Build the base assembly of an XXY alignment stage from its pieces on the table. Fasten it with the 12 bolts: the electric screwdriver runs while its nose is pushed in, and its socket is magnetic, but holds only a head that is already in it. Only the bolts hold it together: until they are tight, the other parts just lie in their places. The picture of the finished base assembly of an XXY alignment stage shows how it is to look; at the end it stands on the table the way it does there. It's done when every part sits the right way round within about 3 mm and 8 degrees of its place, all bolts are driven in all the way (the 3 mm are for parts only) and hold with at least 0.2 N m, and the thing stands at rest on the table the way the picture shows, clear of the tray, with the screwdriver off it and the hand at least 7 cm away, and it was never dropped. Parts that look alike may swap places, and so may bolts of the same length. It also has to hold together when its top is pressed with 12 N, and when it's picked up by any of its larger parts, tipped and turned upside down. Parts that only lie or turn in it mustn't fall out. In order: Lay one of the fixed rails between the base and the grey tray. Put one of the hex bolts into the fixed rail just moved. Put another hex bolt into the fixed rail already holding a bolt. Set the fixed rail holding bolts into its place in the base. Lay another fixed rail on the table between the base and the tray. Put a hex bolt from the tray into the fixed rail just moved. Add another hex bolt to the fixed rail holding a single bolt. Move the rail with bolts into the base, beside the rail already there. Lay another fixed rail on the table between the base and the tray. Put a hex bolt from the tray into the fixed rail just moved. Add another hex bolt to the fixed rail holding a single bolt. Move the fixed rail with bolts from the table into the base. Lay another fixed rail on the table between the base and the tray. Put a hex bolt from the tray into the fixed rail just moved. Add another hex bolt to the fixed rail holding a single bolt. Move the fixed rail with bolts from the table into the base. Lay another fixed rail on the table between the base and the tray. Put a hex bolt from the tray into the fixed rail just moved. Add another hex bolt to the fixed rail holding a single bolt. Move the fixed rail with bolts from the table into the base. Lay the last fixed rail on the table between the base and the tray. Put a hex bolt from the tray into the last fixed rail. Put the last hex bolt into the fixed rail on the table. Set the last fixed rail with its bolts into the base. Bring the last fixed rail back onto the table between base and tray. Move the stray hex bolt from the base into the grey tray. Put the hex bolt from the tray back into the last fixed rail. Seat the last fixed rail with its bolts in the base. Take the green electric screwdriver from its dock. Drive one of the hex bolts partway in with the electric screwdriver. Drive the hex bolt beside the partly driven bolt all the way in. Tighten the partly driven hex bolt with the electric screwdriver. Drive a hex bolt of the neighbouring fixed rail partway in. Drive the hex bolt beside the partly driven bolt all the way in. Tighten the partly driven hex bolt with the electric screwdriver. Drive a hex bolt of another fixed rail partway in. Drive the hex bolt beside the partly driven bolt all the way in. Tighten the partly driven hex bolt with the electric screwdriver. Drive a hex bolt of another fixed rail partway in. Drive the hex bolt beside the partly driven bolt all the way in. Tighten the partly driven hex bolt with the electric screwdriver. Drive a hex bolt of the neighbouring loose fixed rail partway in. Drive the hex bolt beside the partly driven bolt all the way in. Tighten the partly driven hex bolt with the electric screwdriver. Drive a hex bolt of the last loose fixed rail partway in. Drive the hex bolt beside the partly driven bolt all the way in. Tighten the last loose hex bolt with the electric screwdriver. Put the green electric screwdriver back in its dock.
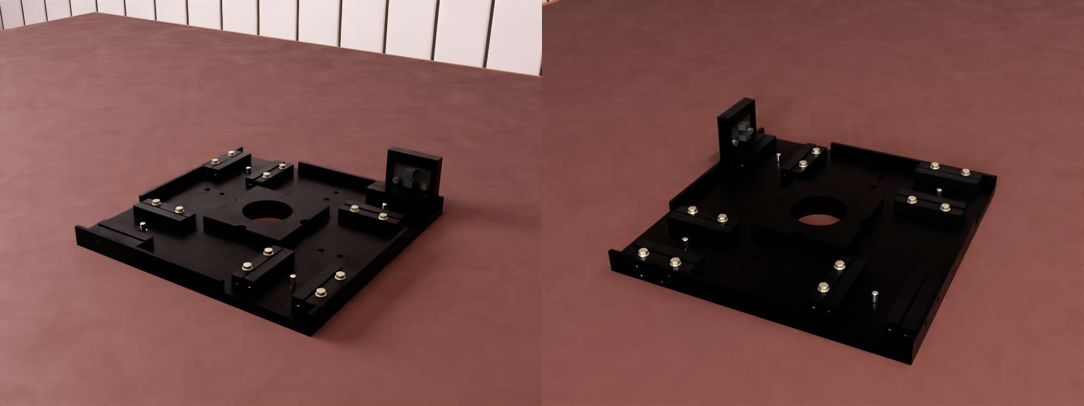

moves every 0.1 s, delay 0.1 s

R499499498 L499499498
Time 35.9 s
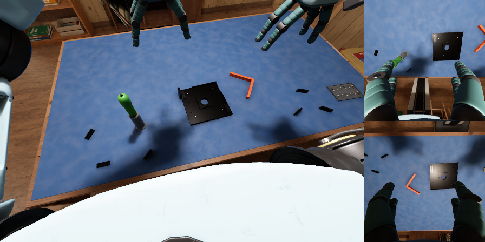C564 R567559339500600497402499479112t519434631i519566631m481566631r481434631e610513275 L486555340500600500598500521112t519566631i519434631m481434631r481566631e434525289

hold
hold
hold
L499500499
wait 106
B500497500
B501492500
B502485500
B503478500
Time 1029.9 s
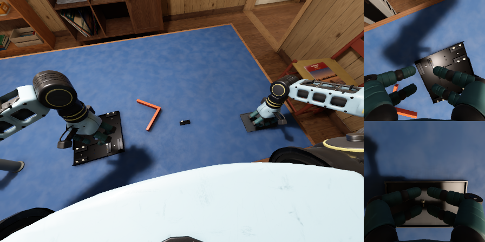C564 R588652320504597477402500481009t519488609i519512609m481513609r481488609e617556274 L424616289497598480401500513026t519521609i519479609m481479609r481521609e373561245

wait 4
R499498499
R499497499
R500494499
R500489499
R500483500
R499479503t500501499i500499499m500499499r500501499
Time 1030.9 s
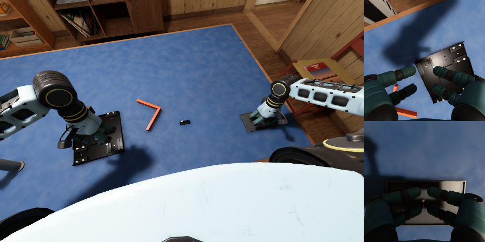C564 R588650320504597477402500481009t519488609i519512609m481513609r481488609e617554273 L424616289497598480401500513026t519521609i519479609m481479609r481521609e373561245

R498478509t500503499i500496498m500496498r500504498
R497479516t500504497i500494496m500493496r500506496
R495483522t500504497i500493496m500493496r500507496
R494488524t500499501i500502502m500501502r500499502
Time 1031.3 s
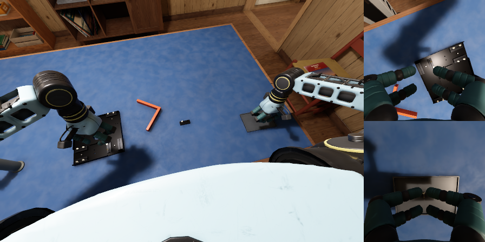C564 R588645322504597477402500481003t519490608i519509607m481510608r481490607e617553273 L424616289497598480401499513026t519521609i519479609m481479609r481521609e373561246

R494494522m500504503
R496498517i500504503r500496503
R497500510
hold
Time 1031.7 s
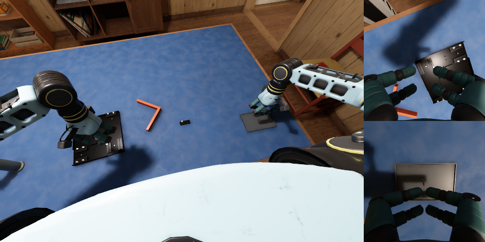C564 R586642330504597477402500481005t519489609i519511609m481511609r481490609e615558277 L424616289497598480401500513026t519521609i519479609m481479609r481521609e373561245

hold
hold
hold
hold
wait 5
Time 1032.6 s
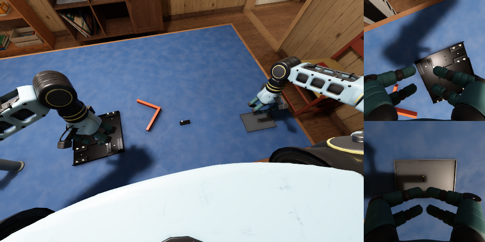C564 R586642331504597477402500481005t519489609i519511609m481511609r481489609e615559278 L424616289497598480401500513026t519521609i519479609m481479609r481521609e373561245

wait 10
R501500497
R502502493500499500500
R505505485500498500500
R507508476500496500500
R509511471500496500500
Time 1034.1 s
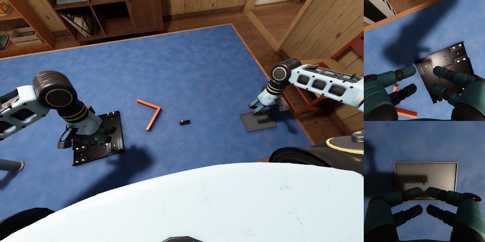C564 R587643327505597477402500479005t519489609i519511609m481511609r481489609e616557276 L424616289497598480401500513026t519521609i519479609m481479609r481521609e373561245

R508514470500495500500
R507516475
R505517484500497501500
R503516491
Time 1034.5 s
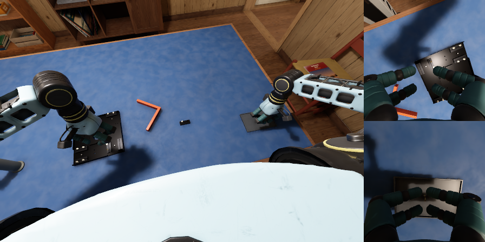C564 R589648320506597477403500476005t519489609i519511609m481511609r481489609e617553273 L424616289497598480401500513026t519521609i519479609m481479609r481521609e373561246

R501514495
R500511497
R500508498
R500506499
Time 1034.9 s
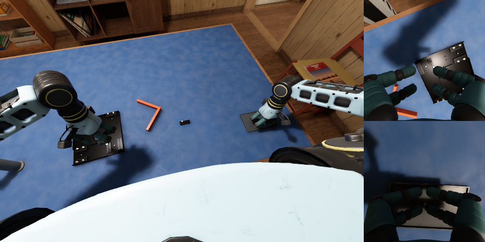C564 R590652318505597477403499474005t519489609i519511609m481511609r481489609e617555273 L424616289497598480401500513026t519521609i519479609m481479609r481521609e373561245

R499504498
hold
hold
hold
Rm500501502r500499502
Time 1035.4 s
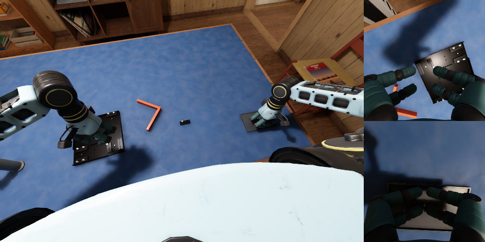C564 R590653319505597478403499475005t519489609i519511609m481510608r481490608e617555273 L424616289497598480401500513026t519521609i519479609m481479609r481521609e373561246

Rt500505500i500495500m500497502r500503502
hold
Rt500505500i500495500m500496501r500504501
Rt500503500i500496500m500496501r500504501
Rt500501499i500498499m500499500r500501500
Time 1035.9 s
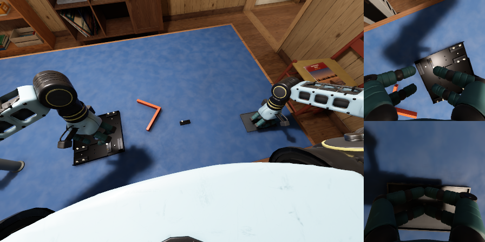C564 R590653319505597478403499475000t519494609i519507610m481506608r481494608e617555273 L424616289497598480401500513026t519521609i519479609m481479609r481521609e373561246

Rt500503498i500495497m500498499r500502499
hold
hold
Ri500496497
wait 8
R500500499
R500499499
R500495499
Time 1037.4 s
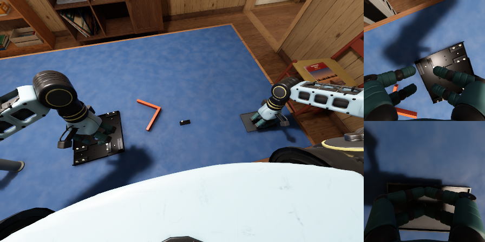C564 R590653319505597478403499474000t519494609i519506609m481505607r481495607e617555273 L424616289497598480401500513026t519521609i519479609m481479609r481521609e373561246

R500490499
R499482499500502500500t500503498m500498499r500502499
R496476500500506500500i500495497m500497499r500503499
R490473501499513499500t500504497i500494495m500497498r500503498
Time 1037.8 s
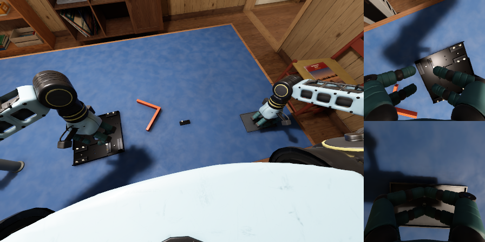C564 R589650318505597477403499475000t519494609i519506609m481505607r481495607e617554273 L424616289497598480401499513026t519521609i519479609m481479609r481521609e373561245

R484473501499520499500m500496498r500504498
R476477501498529500500t500505497i500493495m500495497r500505497
R470482501498536500500m500495496r500505496
R466489502498543501500t500505496i500492494m500494495r500506495
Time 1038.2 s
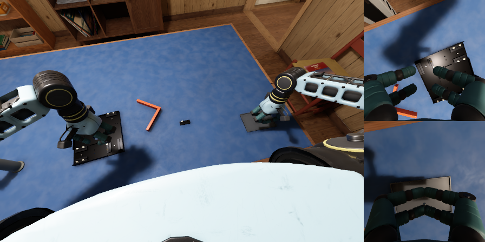C564 R584642319501597476400500497000t519495609i519506609m481505608r481495608e618551272 L424616289497598480401499513026t519521609i519479609m481479609r481521609e373561245

R463494502497546501500t500505496
R463499502498547501500t500506496i500491493m500493495r500507495
R461501502497546502500t500506496
R460502502496543503500
